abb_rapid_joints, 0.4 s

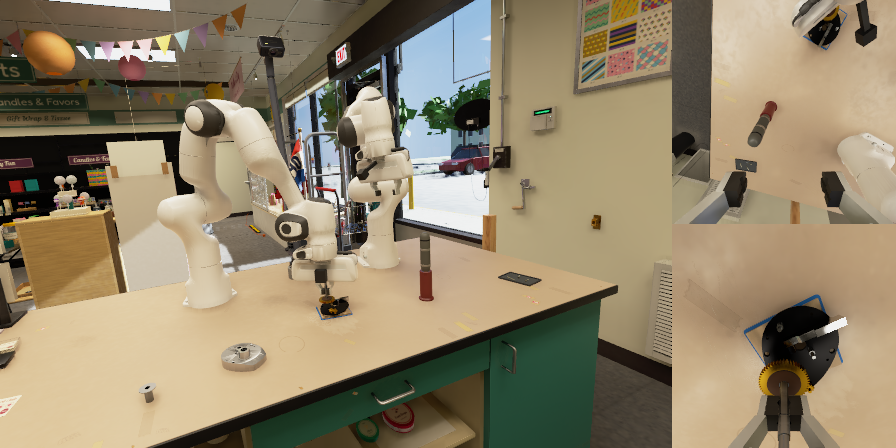R joints 29 16 14 144 -10 20 -92, 387 -34 835, -1 0 -100, 59 81 -1, 7. L joints 22 -31 7 145 -2 64 -45, 406 186 1119, 7 7 -100, -95 -29 -8, 62. Camera 1318 -375 1227, -91 38 -18, 40 91 -7
T_ROB_R: MoveAbsJ [29.2,16.4,13.9,144.1,-10.4,20.3,-92.2], vmax, fine, tool0;
T_ROB_R: g_MoveTo 7.2;
T_ROB_L: MoveAbsJ [21.6,-30.7,6.5,145.2,-2.3,63.8,-44.9], vmax, fine, tool0;
T_ROB_L: g_MoveTo 62.5;

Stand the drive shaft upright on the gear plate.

T_ROB_R: MoveAbsJ [29.4,17.4,13.6,143.9,-11.0,19.7,-92.2], vmax, fine, tool0;
T_ROB_R: g_MoveTo 0.3;
